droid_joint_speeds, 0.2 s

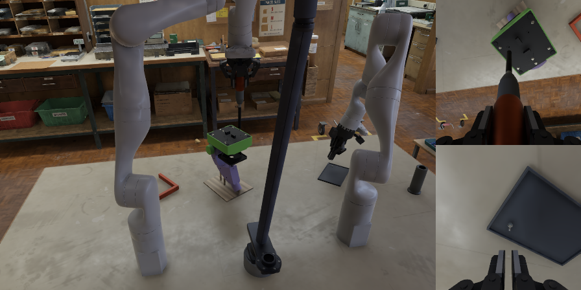R joints -29 37 -1 108 -24 42 -53, 460 -446 71, 7 29 -96, -98 18 -1, 7. L joints 18 18 -56 67 32 91 122, 383 -14 463, 33 -7 -94, 18 98 -1, 34. Camera -644 199 813, 86 -11 -50, -14 -99 -3

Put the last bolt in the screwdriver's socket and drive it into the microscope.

[0.04, 0.03, 0.00, 0.07, 0.00, -0.16, -0.30, 0.90, 0.00, 0.00, 0.00, 0.00, 0.00, 0.00, 0.00, 1.00]
